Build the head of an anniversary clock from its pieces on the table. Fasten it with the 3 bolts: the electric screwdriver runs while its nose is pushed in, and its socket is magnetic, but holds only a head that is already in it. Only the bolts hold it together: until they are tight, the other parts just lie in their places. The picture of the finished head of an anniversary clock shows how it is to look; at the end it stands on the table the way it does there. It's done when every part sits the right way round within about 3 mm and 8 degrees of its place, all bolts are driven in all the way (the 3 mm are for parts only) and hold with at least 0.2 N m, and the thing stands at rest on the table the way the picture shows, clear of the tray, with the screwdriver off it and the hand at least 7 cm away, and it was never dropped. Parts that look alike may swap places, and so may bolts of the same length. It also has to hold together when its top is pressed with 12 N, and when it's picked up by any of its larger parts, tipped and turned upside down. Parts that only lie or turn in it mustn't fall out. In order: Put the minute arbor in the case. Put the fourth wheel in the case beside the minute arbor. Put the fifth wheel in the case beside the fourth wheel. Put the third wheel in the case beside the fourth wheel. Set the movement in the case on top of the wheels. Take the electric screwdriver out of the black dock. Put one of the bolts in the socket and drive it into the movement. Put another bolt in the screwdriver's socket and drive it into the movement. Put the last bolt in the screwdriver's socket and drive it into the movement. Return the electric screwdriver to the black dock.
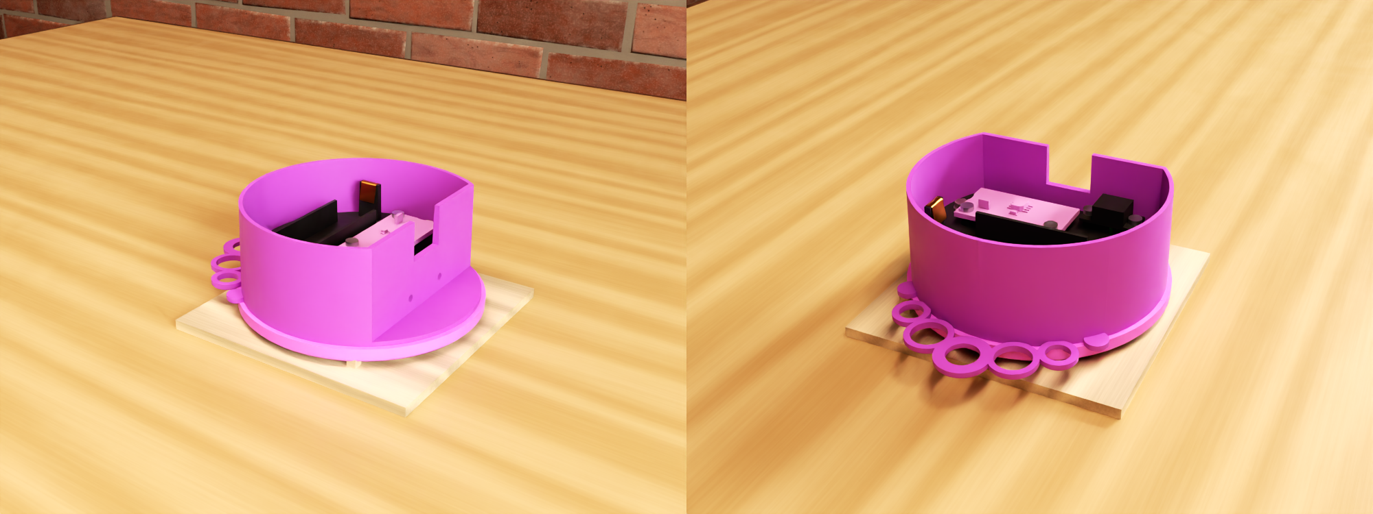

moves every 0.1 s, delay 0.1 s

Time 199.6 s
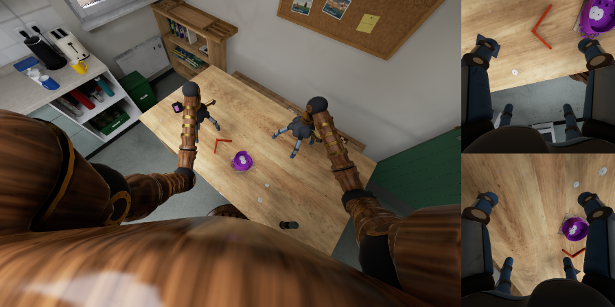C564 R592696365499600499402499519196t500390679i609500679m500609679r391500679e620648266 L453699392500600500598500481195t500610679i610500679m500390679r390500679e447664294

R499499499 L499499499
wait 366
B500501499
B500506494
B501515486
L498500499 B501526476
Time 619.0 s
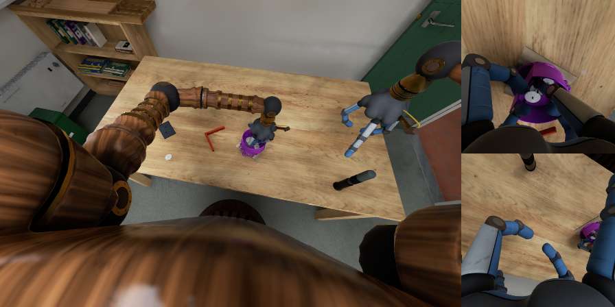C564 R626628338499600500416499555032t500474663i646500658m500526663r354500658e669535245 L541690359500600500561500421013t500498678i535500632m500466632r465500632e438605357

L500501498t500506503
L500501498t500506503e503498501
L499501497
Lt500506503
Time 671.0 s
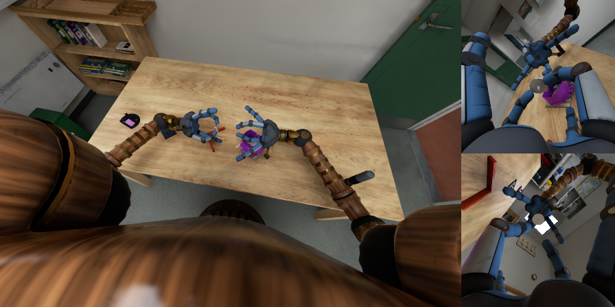C564 R506650351402502517498400501034t500471679i646500658m500525679r354500658e621653245 L484650355599497483483499401034t500527663i621500674m500473663r379500675e362634278

R477501503501501502500t500509495i494500505m500483491r506500505
R483499502t500514492i492500506m500477486r508500506
R489499501t500514493i492500506m500481488r508500506
R493499499i492500506m500490494r508500506
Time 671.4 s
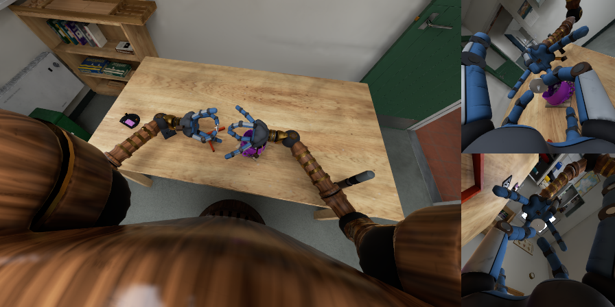C564 R498650352402500518500400501000t500485671i638500663m500503667r362500663e616655247 L484650355599497484484499401034t500527663i621500674m500473663r379500675e362634278

Rt500500501i492500505m500500501r508500505
Rt500498502i492500505m500503503r508500505
R501500499t500490507i507500495m500522512r493500495
Ri512500492r488500492
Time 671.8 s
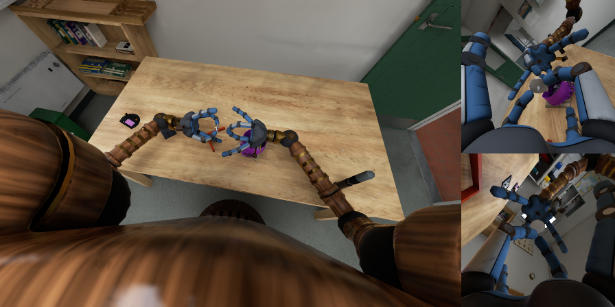C564 R497650352402500518500400501007t500482675i632500668m500508671r368500668e616656248 L484650355599497484484499401034t500527663i621500674m500473663r379500675e362634278

hold
Rt500498502i508500494r492500494
Rt500499500
hold
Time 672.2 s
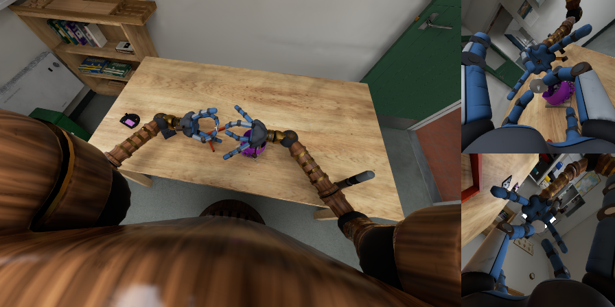C564 R497650352402500518500400501029t500476679i646500658m500524679r354500658e616656248 L484650355599497484484499401034t500527663i621500674m500473663r379500675e362634278

Rt500500499
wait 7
Lm499505497
hold
Lm500505497
hold
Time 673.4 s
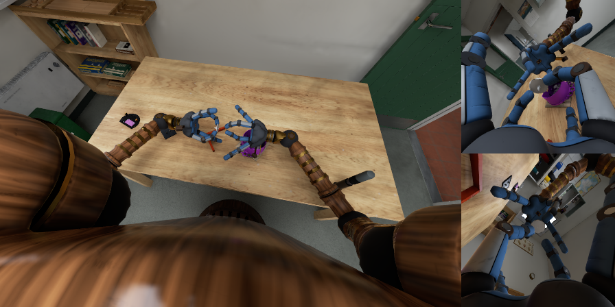C564 R497650352402500518500400501029t500476678i646500657m500524679r354500657e616656248 L484650355599497484483499401034t500527663i621500674m499473663r379500675e362634278

hold
hold
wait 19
Lm501505497
hold
